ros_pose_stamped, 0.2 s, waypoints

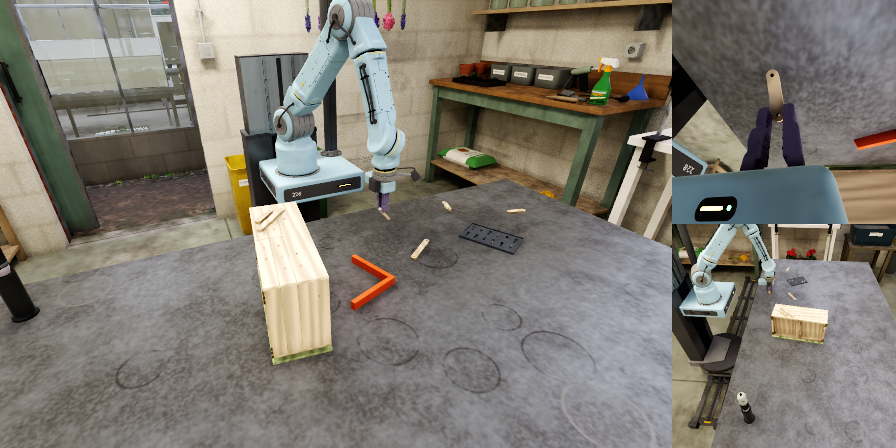R 465 129 65, 0 2 -100, 100 4 0, 14. Base. Camera 1273 -365 521, -81 34 -48, 40 92 -2
pose: {position: {x: 0.4649, y: 0.1286, z: 0.0648}, orientation: {x: -0.691, y: -0.722, z: -0.005, w: 0.006}}
gripper: {position: 0.0139}
base: {forward: 0.0000, left: 0.0000, turn_left: 0.000}

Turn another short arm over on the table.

pose: {position: {x: 0.4645, y: 0.1329, z: 0.0680}, orientation: {x: -0.688, y: -0.719, z: 0.068, w: -0.068}}
gripper: {position: 0.0121}
base: {forward: 0.0000, left: -0.0001, turn_left: 0.000}
